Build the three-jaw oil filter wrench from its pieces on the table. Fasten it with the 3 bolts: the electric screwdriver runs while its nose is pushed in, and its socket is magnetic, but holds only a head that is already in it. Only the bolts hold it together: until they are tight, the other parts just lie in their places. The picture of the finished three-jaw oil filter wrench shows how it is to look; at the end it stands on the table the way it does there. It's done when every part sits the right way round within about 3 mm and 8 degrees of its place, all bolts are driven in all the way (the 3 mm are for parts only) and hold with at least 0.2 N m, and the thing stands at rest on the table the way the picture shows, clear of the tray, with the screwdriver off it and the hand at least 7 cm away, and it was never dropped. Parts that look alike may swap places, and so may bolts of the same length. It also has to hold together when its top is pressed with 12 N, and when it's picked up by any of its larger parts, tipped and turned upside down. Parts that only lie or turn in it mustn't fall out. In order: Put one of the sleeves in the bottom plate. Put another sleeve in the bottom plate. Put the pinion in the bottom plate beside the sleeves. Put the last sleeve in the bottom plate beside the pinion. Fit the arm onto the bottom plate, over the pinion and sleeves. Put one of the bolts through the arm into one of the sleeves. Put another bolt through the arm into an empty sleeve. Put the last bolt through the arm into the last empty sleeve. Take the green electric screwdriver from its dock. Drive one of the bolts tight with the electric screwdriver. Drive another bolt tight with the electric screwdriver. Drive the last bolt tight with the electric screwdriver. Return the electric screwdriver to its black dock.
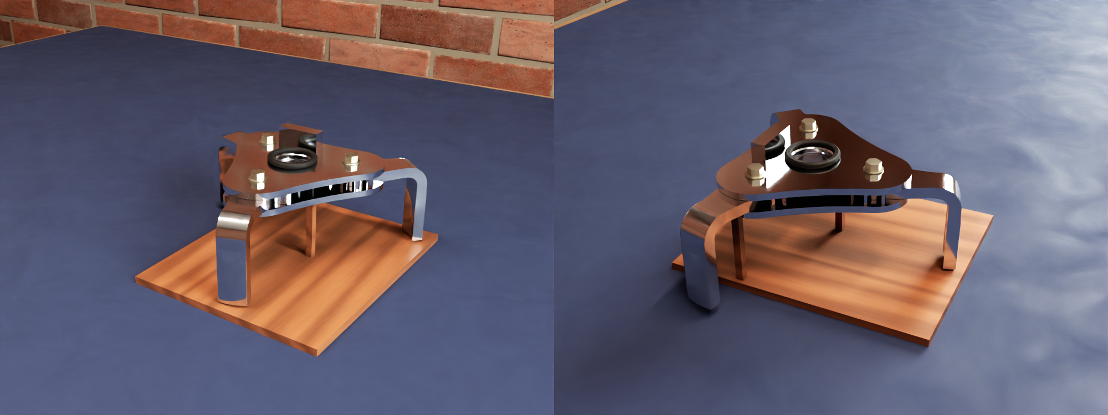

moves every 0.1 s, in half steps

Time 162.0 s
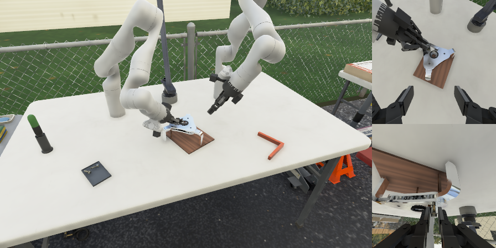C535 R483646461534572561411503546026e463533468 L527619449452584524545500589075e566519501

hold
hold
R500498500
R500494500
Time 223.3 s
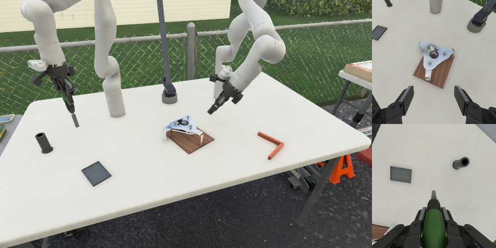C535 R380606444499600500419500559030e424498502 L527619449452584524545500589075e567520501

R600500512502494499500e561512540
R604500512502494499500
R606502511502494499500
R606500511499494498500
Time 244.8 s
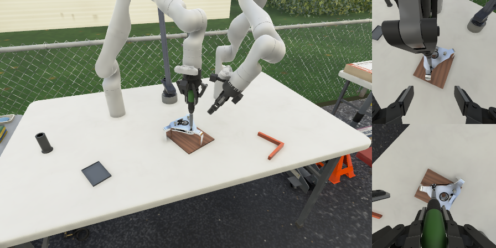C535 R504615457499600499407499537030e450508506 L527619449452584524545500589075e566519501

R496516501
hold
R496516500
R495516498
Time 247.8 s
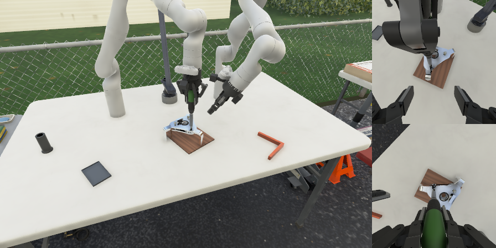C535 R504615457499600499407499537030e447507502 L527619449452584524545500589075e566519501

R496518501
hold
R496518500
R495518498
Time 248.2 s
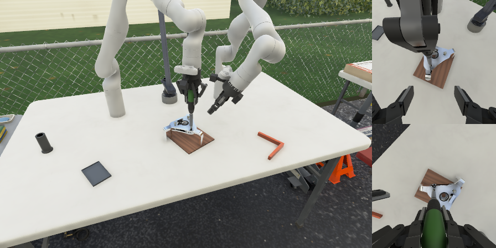C535 R503615457500600499407500537030e447507502 L527619449452584524545500589075e566519501

hold
R496518495
hold
R498518494
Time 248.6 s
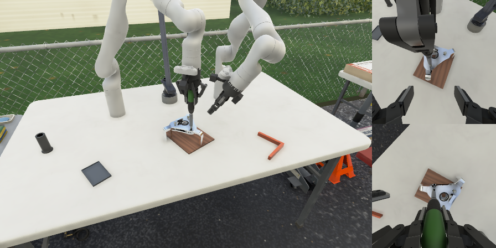C535 R503615457500600500407500537030e447507502 L527619449452584524545500589075e566519501

R499520496
hold
R497518499
hold
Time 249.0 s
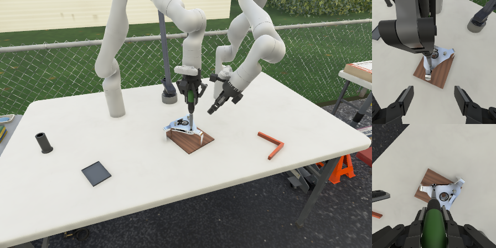C535 R503615457500600500407500537030e447507501 L527619449452584524545500589075e566519501

hold
R497516499
hold
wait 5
Re492500480
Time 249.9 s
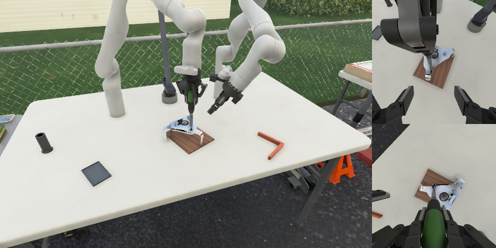C535 R503615457500600500407500537030e447507502 L527619449452584524545500589075e566519501

hold
hold
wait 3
R497518499
hold
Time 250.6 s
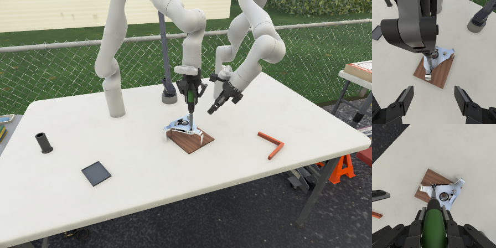C535 R503615457500600500407500537030e445507499 L527619449452584524545500589075e566519501

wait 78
R497514499
R497508499
R497498499
R497486499
R497484499
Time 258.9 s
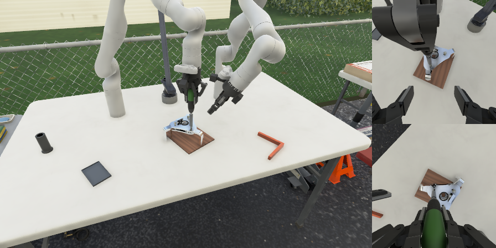C535 R503614457499600499407500537030e445506500 L527619449452584524545500589075e566519501

R500480500
hold
hold
hold
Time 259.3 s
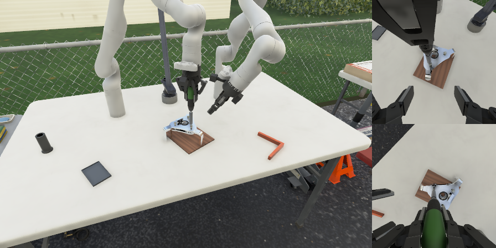C535 R503612457499600499407500537030e444506500 L527619449452584524545500589075e566519501

R500498500
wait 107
R501500502498500501500
R504502505497500503500
R506502509495500504500
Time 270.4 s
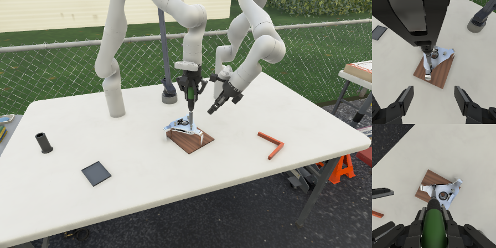C535 R504612457498600497407499537030e444506501 L527619449452584524545500589075e566519501

R507502508493500505500
R508502510493500505500
R509504511493500505500
R506504509
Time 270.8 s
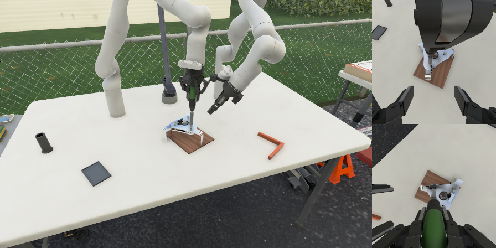C535 R505613460495600493407498537030e447507503 L527619449452584524545500589075e567519501

R502504506496500501500
R500504500
R501504502
R500504500
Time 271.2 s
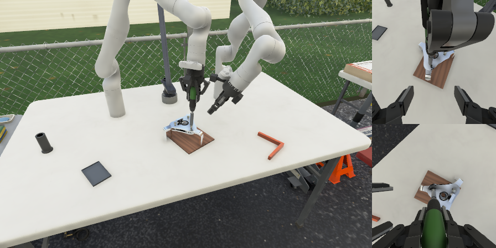C535 R505614460494599492407498537030e448507504 L527619449452584524545500589075e566519501

R500504500
R502504499
R500504500
R499506498
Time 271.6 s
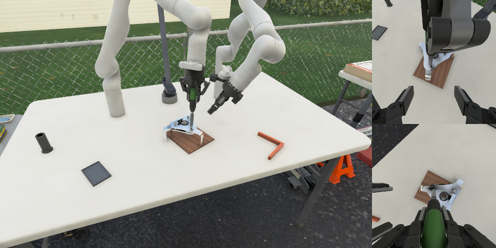C535 R505614460494599492407498537030e448507504 L527619449452584524545500589075e566519501

R497506497502500499500
R495506493504500499500
R494508491506500498500
R493506492504500499500
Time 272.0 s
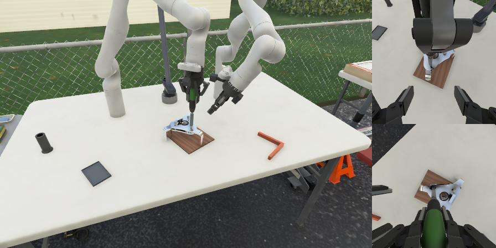C535 R505614459496600495407498537030e447507502 L527619449452584524545500589075e566519501

R493506492504500499500
R493506492504500499500
R492506490504500499500
R493506492502500499500
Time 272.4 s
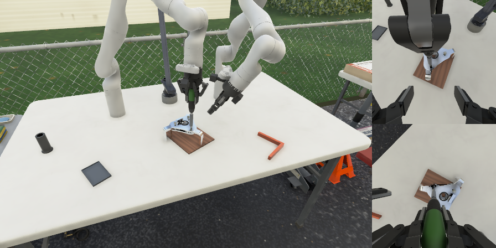C535 R504614457498600498407499536030e446507500 L527619449452584524545500589075e566519501

R493506492502500499500
R495508493502500499500
hold
R497506497
hold
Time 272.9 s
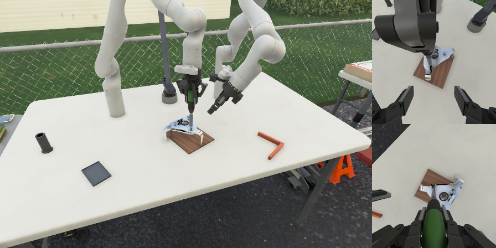C535 R503614457499600500407499536030e445507499 L527619449452584524545500589075e566519501

hold
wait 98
R500510500496500501500
R502512506493500505500
R504514511491500506500
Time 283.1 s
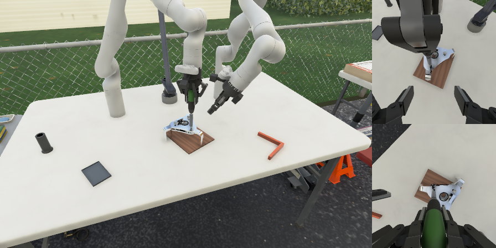C535 R504615457498600498407499536030e446507500 L527619449452584524545500589075e566519501

R504514511491502506500
R504514509491502506500
R504516509493500505500
R503510507
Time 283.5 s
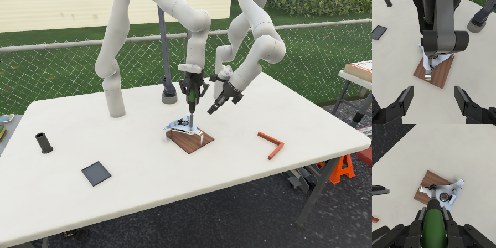C535 R505616459494600492407498537030e448508503 L527619449452584524545500589075e566520501

R501512504
R501514502
R501514502
R501514502
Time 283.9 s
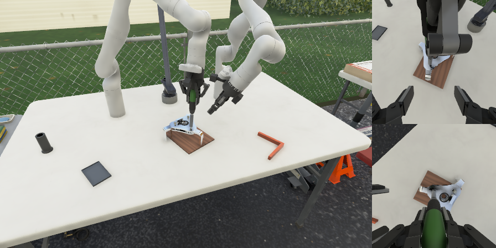C535 R505617459494599491407497537030e449508504 L527619449452584524545500589075e566519501

R501514502
R500516504
R502516506500502500500
hold
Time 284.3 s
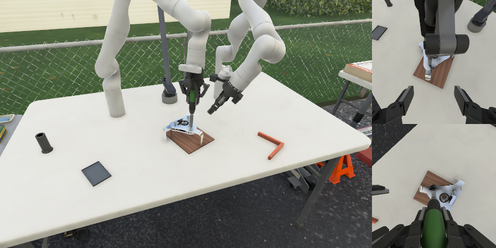C535 R505617459494599492407498537030e449508503 L527619449452584524545500589075e566519501

hold
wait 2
Re501502491
R500518504
hold
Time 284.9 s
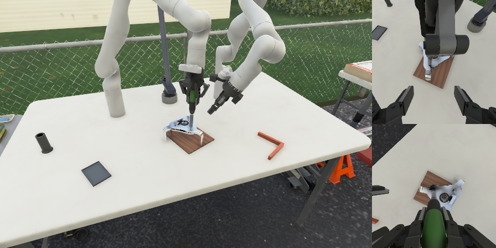C535 R505617459494599492407498537030e448508502 L527619449452584524545500589075e566519501

hold
hold
hold
hold
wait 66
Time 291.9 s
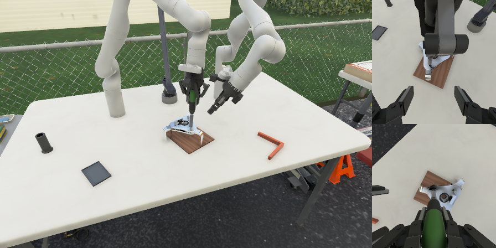C535 R505617459494599492407498537030e448508502 L527619449452584524545500589075e566519501

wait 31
R501516504
R501514504
R501510504
R499504503
R499500503
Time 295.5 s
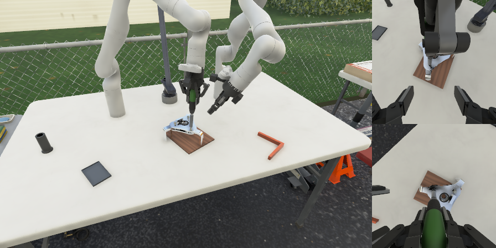C535 R505616459494600492407498537030e448508502 L527619449452584524545500589075e566519501

R497498499502500499500
R497500497504500499500
R496500495504500499500
R495500498504500499500
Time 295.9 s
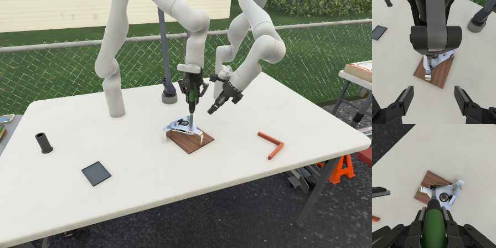C535 R504616458496600494407498537030e447507501 L527619449452584524545500589075e566519501

R494500496506500498500
R493500492507500497500
R494500491506500498500
R494500491504500499500
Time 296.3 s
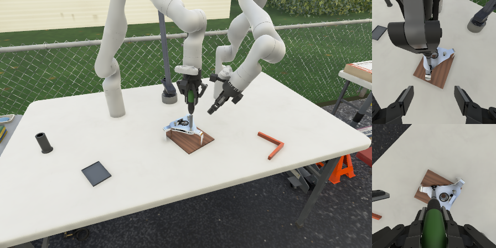C535 R503616457499600498407499537030e445507499 L527619449452584524545500589075e566519501

R495500493502500499500
hold
hold
hold
hold
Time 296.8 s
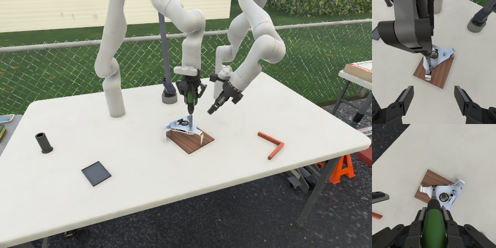C535 R503616456500600499407500537030e444507498 L527619449452584524545500589075e566519501

hold
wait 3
R497504499
R497510499
R497512499
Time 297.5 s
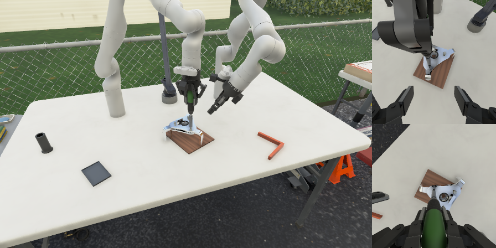C535 R503616456500600499407500537030e444507498 L527619449452584524545500589075e566519501

R500514500
R498514501499500503500
hold
R497512499
